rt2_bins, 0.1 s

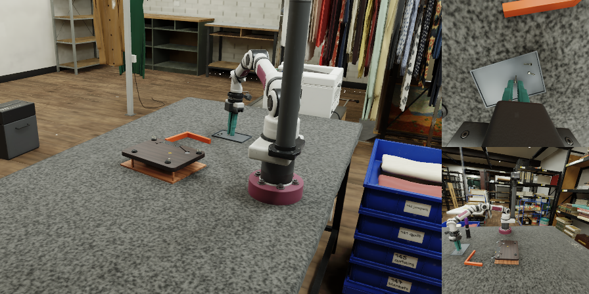R 327 -431 16, 4 8 -100, 88 -48 0, 9. Camera -286 1144 587, 36 -86 -36, -92 -40 4

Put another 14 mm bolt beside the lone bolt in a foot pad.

0 128 128 128 128 128 128 237
